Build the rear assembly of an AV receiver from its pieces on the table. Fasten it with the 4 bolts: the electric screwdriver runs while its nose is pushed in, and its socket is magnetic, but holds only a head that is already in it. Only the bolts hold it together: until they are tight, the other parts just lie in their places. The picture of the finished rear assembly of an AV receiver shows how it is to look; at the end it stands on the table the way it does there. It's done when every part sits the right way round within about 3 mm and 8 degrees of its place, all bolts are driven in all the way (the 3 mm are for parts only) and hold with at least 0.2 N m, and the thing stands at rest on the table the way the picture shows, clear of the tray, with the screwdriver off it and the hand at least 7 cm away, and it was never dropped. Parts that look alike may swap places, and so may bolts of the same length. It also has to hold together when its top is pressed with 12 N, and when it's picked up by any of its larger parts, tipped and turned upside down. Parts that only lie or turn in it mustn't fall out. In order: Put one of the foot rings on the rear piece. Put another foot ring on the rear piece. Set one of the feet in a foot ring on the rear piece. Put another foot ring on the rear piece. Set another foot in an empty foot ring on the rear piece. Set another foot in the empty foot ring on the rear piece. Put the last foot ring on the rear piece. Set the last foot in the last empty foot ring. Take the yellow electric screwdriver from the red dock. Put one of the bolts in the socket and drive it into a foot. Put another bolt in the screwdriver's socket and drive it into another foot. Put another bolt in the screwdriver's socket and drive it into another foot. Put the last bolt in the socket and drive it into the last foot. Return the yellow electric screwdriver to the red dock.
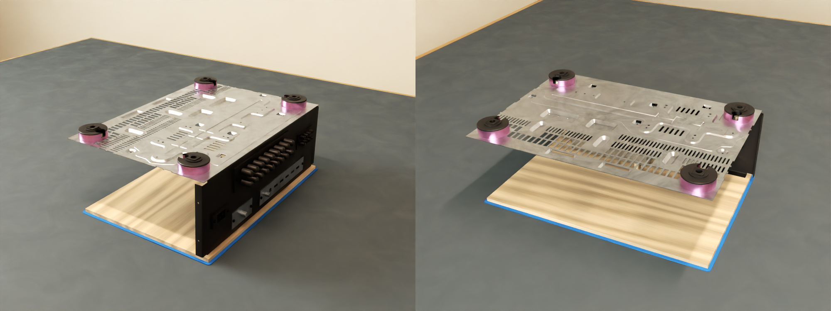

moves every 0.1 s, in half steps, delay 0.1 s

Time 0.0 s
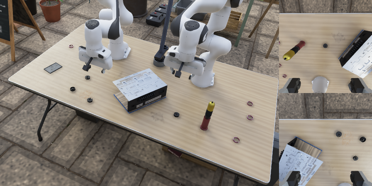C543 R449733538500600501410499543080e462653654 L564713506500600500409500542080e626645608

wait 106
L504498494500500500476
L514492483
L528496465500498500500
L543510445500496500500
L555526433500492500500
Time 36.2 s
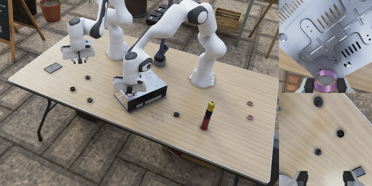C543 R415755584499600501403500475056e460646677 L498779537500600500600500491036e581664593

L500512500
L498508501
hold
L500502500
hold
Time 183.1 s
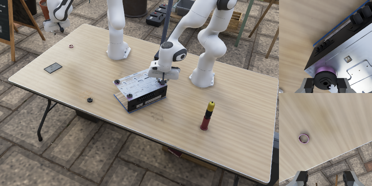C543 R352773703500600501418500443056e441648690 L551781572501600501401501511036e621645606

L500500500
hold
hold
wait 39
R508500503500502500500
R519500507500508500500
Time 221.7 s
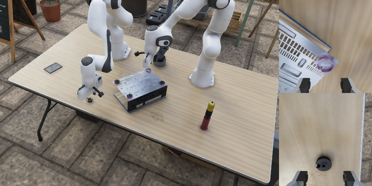C543 R435798549499600500443499418056e452669633 L529773605500600500533500595048e618645610

R497506503500476500500
R497506503500466500500
R495506504500464500500
R495506504500464500500
R495508504500466500500
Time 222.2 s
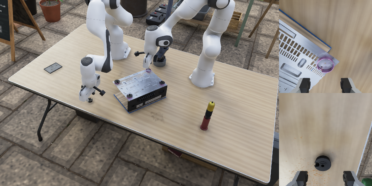C543 R434799550499600500466499406056e449669633 L529772605500600500533500595048e618645610

R495506504500466500500
R497506503500464500500
R497506503500464500500
R495508504502466499500
R495506504500466500500
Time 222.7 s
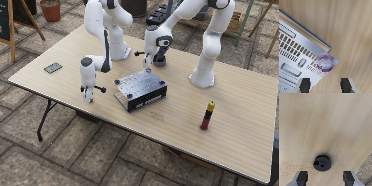C543 R433801551499600500498500400056e446670633 L529772605500600500533500595048e618645610

R495506504500464500500
R497506503500464500500
R496506502500466500500
R497510503500472500500
R497516503500480500500
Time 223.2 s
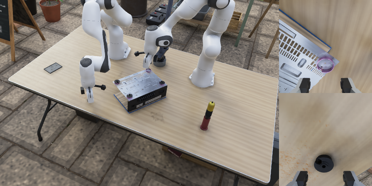C543 R432803552499600499531500405056e443671634 L529772605500600500533500595048e618645610

R500520504500488500500
R499518503
R500514500
R500512500
R501506502
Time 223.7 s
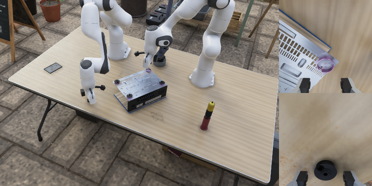C543 R431807552499600499538500407056e442673632 L529772605500600500533500595048e618645610

R501502502
hold
R500500500500500500460
R500500500500500500460
R500500500500500500460
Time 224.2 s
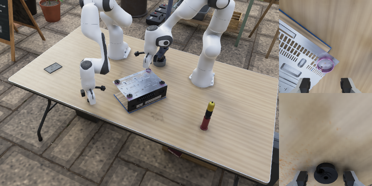C543 R431808553499600499538500407044e442674632 L529773605500600500533500595048e618645610

R500500500500500500460
R500500500500500500490
R500500500500500500490
R500500500500500500490
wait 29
R500498500 L500498500500500500516
R502486499 L502488490
R502466499500502500500 L505472478500498500500
R511444504500506500500 L514460454500492500500
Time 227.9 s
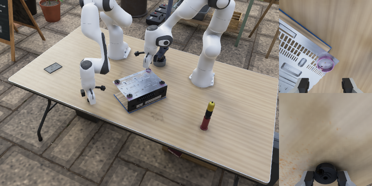C543 R432806553499600499538500407036e442672633 L530771604500600500533500595064e621645610

R524430513502514499500 L524454432500486500500
R541424523502528499500 L532456415500478500500
R553426531500542500500 L534460410500474500500
R564430535500550500500 L538464408499472498500
R569432537502554499500 L541468407499470498500
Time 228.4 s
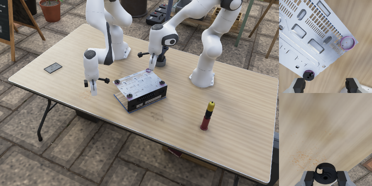C543 R439789557499600499518499402036e449661643 L536761587499600500519500598064e633645607

R573438540501556497500 L544470408500470500500
R575444541501556497500 L544472408500470500500
R580450541502556499500 L547474409499472498500
R583452542502556499500 L551476409499472498500e526504499
R584454545502554499500 L556476411499472498500
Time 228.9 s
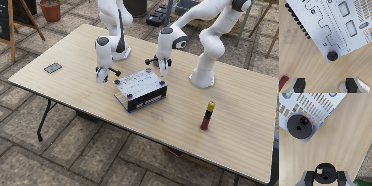C543 R461772568499600499462499408036e464649663 L549752560500600500490500599064e644646607

R584458545502554499500 L558476410499472498500
R589464546502554499500 L562478413499472498500
R589472547502554499500 L565480416500472500500
R591478547502554499500 L567482419498472501500
R589486547502556499500 L568484423499470498500
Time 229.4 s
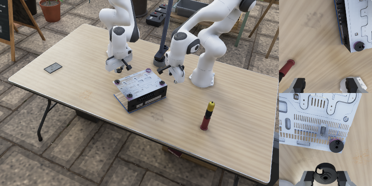C543 R481763579499600500424499435036e471646676 L563747540500600501467499594064e648646608

R591494547500556500500 L571486424499470498500
R590500545500556500500 L575488422499472498500
R593506546501554497500 L578490425497472499500e502500495
R591510547501554497500 L580492429497472499500
R590518545500544500500 L585492431500474500500
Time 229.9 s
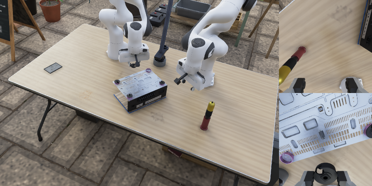C543 R508762592499600501401499487036e478645686 L585743518500600500441500581064e648647608

R585528543500534500500 L586492433500478500500
R574534537501520497500 L585498440499484498500
R556534527501508497500 L581502450499492498500
R539532518 L568506461499496498500
R525528513 L552510470
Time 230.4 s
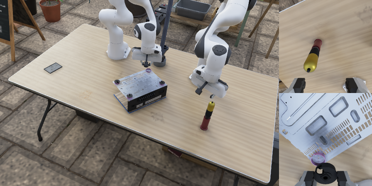C543 R525768601499600501400499510036e480646682 L605742503500600501430500572064e646646606

R514524507 L533514481
R505522502 L519516489
R502514499 L508512494
hold
R500500500
